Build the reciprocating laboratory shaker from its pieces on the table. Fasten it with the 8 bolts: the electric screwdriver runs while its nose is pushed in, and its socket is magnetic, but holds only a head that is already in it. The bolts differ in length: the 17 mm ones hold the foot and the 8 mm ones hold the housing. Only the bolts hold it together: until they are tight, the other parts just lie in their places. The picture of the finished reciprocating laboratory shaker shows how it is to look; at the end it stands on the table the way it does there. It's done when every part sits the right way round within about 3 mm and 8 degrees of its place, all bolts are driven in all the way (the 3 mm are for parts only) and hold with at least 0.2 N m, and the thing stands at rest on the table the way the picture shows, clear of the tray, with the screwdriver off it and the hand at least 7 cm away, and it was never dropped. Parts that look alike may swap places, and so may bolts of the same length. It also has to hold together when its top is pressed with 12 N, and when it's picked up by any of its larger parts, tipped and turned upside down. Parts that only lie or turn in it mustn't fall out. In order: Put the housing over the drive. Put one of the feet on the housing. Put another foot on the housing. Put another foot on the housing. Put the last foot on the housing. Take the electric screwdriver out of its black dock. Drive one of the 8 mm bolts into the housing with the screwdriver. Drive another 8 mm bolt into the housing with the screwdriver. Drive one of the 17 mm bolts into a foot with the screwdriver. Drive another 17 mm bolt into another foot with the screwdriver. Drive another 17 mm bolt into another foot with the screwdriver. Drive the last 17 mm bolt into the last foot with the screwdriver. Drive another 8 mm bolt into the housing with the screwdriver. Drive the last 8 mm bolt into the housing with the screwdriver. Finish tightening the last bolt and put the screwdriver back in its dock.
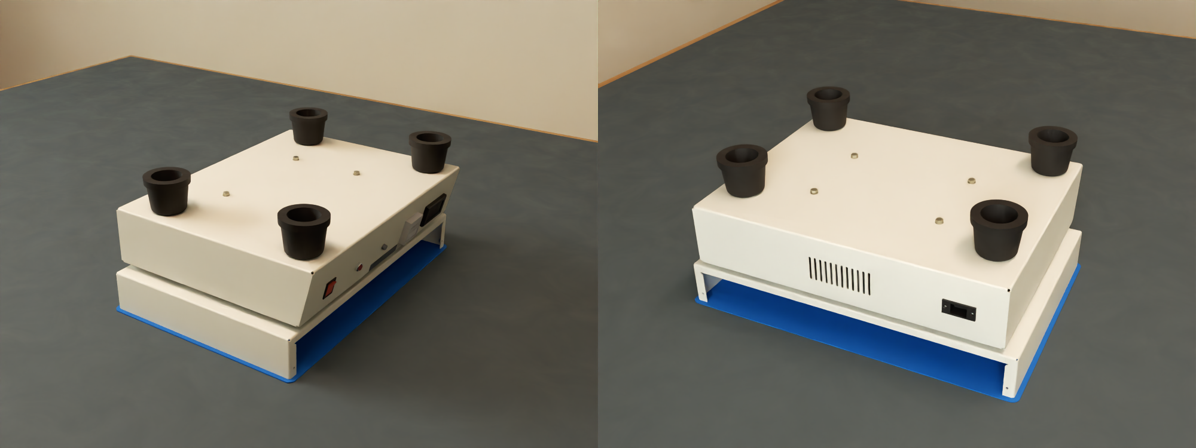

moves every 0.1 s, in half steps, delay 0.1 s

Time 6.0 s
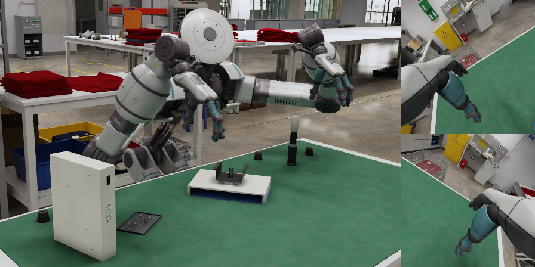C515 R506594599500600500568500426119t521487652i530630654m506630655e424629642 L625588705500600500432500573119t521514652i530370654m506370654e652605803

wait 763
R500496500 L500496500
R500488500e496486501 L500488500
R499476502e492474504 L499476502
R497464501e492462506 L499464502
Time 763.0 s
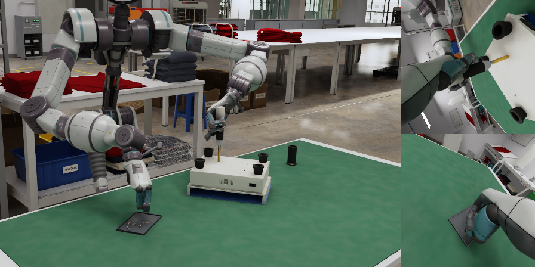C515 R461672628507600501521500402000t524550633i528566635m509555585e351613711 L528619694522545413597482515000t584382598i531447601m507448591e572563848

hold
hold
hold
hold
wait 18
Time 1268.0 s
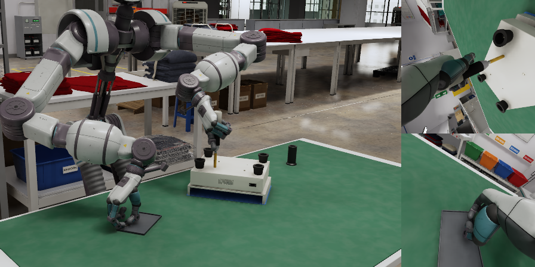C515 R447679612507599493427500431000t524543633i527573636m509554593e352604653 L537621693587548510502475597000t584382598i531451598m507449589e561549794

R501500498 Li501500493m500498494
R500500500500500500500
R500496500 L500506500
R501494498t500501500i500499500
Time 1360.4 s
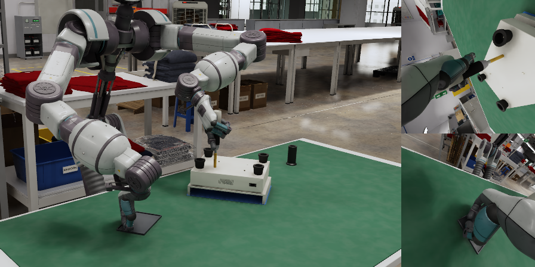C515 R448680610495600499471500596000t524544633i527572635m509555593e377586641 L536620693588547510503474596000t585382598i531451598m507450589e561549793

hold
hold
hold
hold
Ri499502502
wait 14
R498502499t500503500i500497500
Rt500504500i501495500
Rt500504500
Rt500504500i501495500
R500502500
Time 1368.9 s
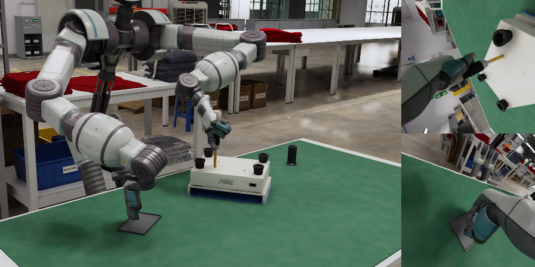C515 R452672612495600498471500596000t524549633i528565635m509554585e378583640 L536620693588547510503474596000t585382598i531451598m507450589e561549793

hold
hold
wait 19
R502496501
R505490504501502498500 L501496498
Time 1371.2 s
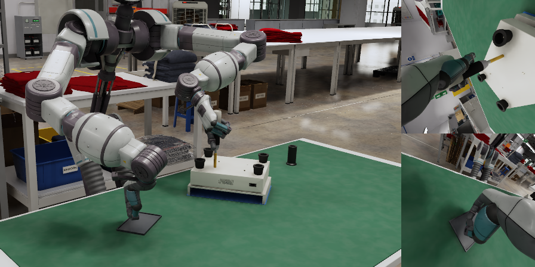C515 R453671612495600498471500596000t524549633i528565635m509554585e378583640 L536620693588547510503474596000t585382598i531451598m507450589e561549793

R510482508500504494500 L500490500500500500500
R517474512502506488500 L500482500
R527470520503508480500 L501470498499500502500
R536468531505512472500e458490499 L502466494e500476500
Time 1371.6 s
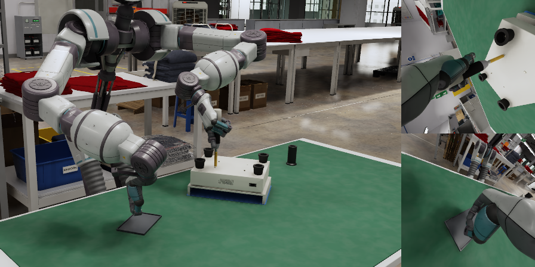C515 R458666615505600499476502597000t524549633i528565635m509554585e374582640 L537616693588547510503474596000t585382598i531451598m507450589e561547794

R540472537505514468500 L506462483501500504500
R544474538506516464500 L514462465501500509500
R545478536506516464500 L522466446502500513500
R545476534508516465500 L533472427503500516500e492482480
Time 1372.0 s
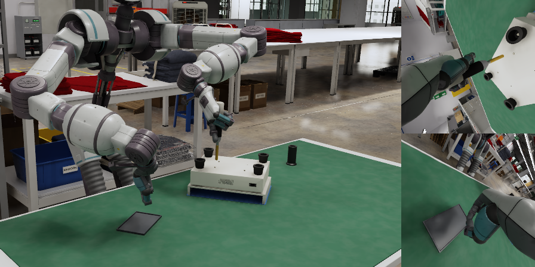C515 R466662622525597501486503599000t524549633i528565635m509554585e364582641 L539610687586550511504473596000t585382598i531451598m507450589e561543792

R549474538506516462500 L542478415504502518500
R546474539506516462500 L548484407504502518500
R545478541506516462500e456508511 L548488407502502520500e486500466
R548478539506516462500 L548490407502502520500
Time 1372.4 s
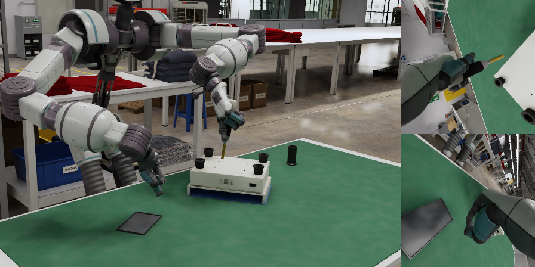C515 R477656630548588501498501600000t524549633i528565635m509554585e356583643 L548608669579559513507470595000t585382598i531451598m507450589e558541785

R548478539506516464500 L548486407501504522500
R548478539506516464500 L549486405503504522500e474502451
R549476538506516462500 L548482409502504520500
R549476538506516462500 L541484417501502517500
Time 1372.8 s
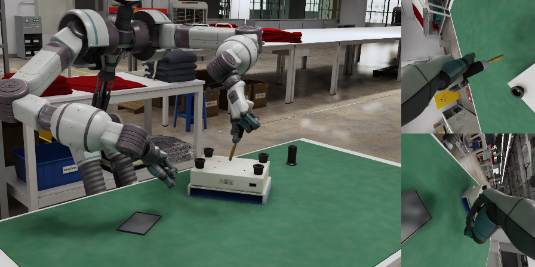C515 R488651637567574497509496600000t524549633i528565635m509554585e349586646 L558605650571569514512469594000t585382598i531451598m507450589e553541774

R548478539506516462500 L528492436500502513500
R550478540505516461500e481534519 L519494456499502508500
R551478543504516463500 L512494477498502506500e491498484
R550478545504516463500
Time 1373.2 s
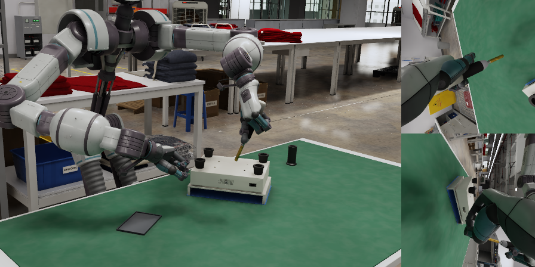C515 R499646645583556491518489598000t524549633i528565635m509554585e346593649 L563604639566574514515469594000t585382598i531451598m507450589e548543767

R552476545505516461500e495582547 L503494499
R550480545505516461500e501610566
R548482539505516466500e509618575
R543482534504514470500e514608577
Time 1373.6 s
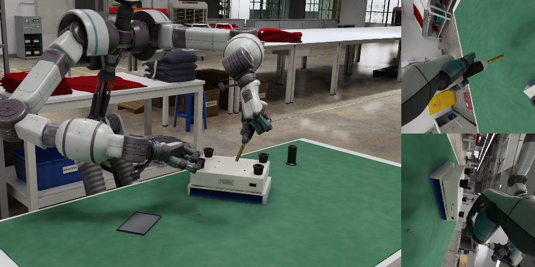C515 R510640653592535484524480595000t524549633i528565635m509554585e346611660 L563604639566574513515470594000t585382598i531451598m507450589e548542767

R533488526502512475500e517590569
R523490518502508482500
R511492510502506488500e509542535
hold
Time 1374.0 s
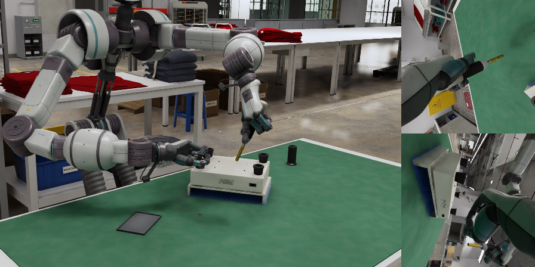C515 R515637657595523479527475593000t524549633i528565635m509554585e349624670 L563604639566574513515470594000t585382598i531451598m507450589e548542767

R499502502
hold
hold
hold
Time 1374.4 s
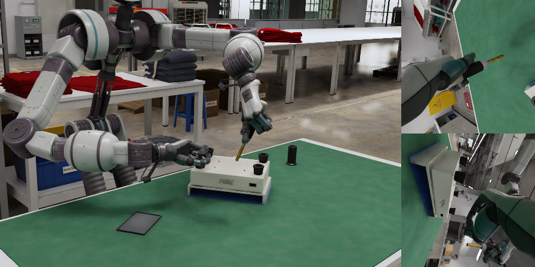C515 R515637657595522478527475593000t524549633i528565635m509554585e348625671 L563604639566574513515470594000t585382598i531451598m507450589e548542767

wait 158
R500500500501500503500t500501499i500500499m500500501
R501504498504498506500t500498500i499504500m500500503
R499506496508498513500t500495500i499507500m500500507
R498508493513498519500
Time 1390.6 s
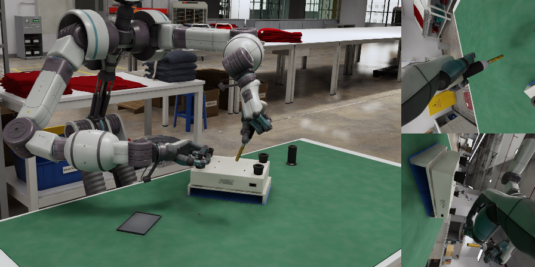C515 R515638657594527479528473592000t524548633i527568635m509554588e349623669 L563604639566574513515470594000t585382598i531451598m507450589e548542767

R496508488517498525500i499504500m500500504
R494514485521496530500i500502500
R494512485523496533500e514438448
R494512485523498533500
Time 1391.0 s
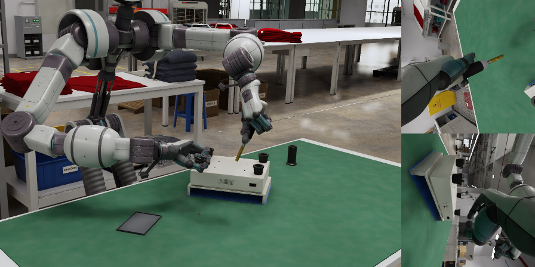C515 R514641655588544485531468589000t524545633i527572635m509554592e351613660 L563604639566574513515470594000t585382598i531451598m507450589e548542767

R496512488520502534500
R495516490520504534500
R498514489518508534500
R498514489518510534500e522450465
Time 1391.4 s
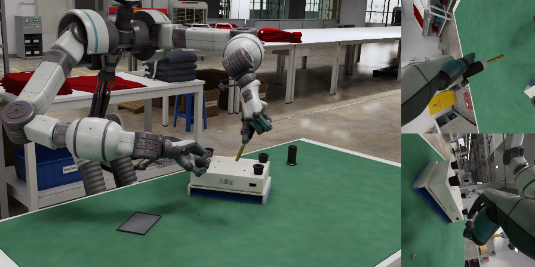C515 R513645653575565492541463583000t524545633i527572635m509554592e354603653 L563604639566574513515470594000t585382598i531451598m507450589e548542767

R498510489516510533500
R498512489516512533500
R498514489516516533500
R499512489514518532500
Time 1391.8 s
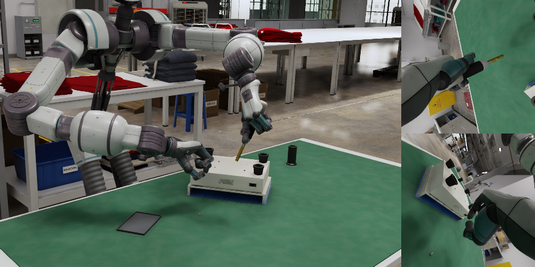C515 R511649650555583495558466574000t524545633i527572635m509554592e359594647 L563604639566574513515470594000t585382598i531451598m507450589e548542767

R497512490513520532500
R497512490513522530500
R497512490511524529500e519464481
R499512491512526527500
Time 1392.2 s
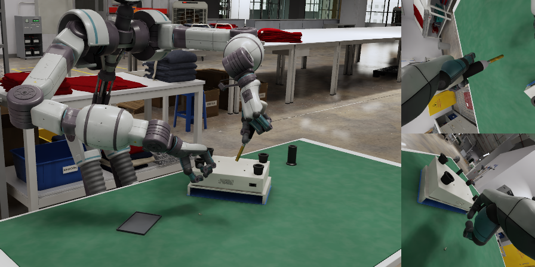C515 R510653648535594496575474561000t524545633i527572635m509554592e364588643 L563604639566574513515470594000t585382598i531451598m507450589e548542767

R497514490510528527500
R497516490511528525500
R497516490509530524500
R497516490507532522500
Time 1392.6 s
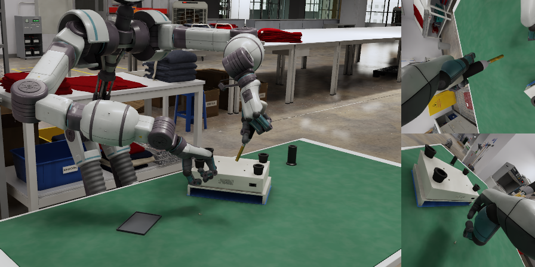C515 R509655646519598498588484545000t524545633i527572635m509554592e367584641 L563604639566574513515470594000t585382598i531451598m507450589e548542767

R496516492506532519500
R496514494504534518500
R496514492504534518500e514488496
R499514491505534516500
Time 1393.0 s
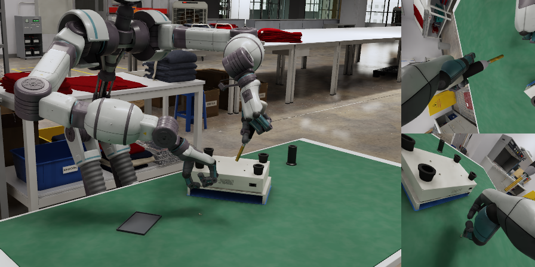C515 R507659645503600500598497520000t524545633i527572635m509554592e370582640 L563604639566574513515470594000t585382598i531451598m507450589e548542767

R497514490504536514500
R494516494504536514500
R494514492501538511500
R497512490500538506500
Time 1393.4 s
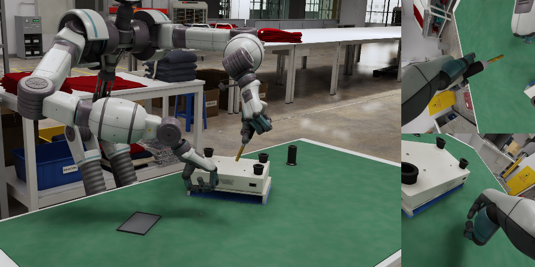C515 R506662643495600503600506498000t524545633i527572635m509554592e372582640 L563604639566574513515470594000t585382598i531451598m507450589e548542767

R494516492500538506500
R494514492500538506500e504508501
R494514494500538506500
R496512492499540504500
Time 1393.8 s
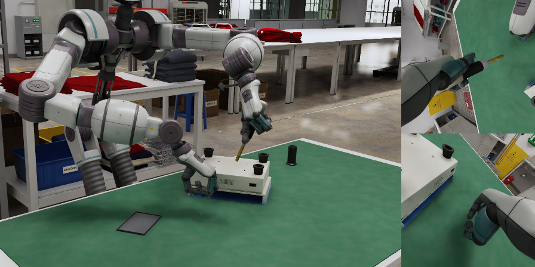C515 R505665641491599506595510471000t524545633i527572635m509554592e373584641 L563604639566574513515470594000t585382598i531451598m507450589e548542767

R496512492499540502500
R494512492497538501500
R494514494496538499500
R494512494495538496500
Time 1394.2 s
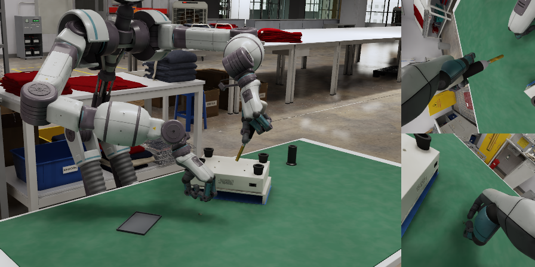C515 R504668639492599508583511446000t524545633i527572635m509554592e373588642 L563604639566574513515470594000t585382598i531451598m507450589e548542767

R494516494496538494500e499518508
R494514492494538494500
R494514494494538494500
R493514496494538494500
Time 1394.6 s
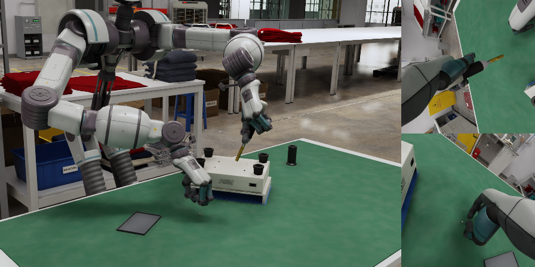C515 R503670638498600507566506425000t524545633i527572635m509554592e373592644 L563604639566574513515470594000t585382598i531451598m507450589e548542767

R493512496494534494500
R493512496496530494500
R494510498497522497500
R498508499496516499500
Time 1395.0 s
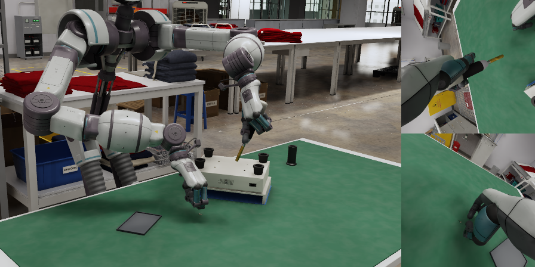C515 R502673636504600503545501411000t524545633i527572635m509554592e374597647 L563604639566574513515470594000t585382598i531451598m507450589e548542767

R499504502498508499500
hold
hold
hold
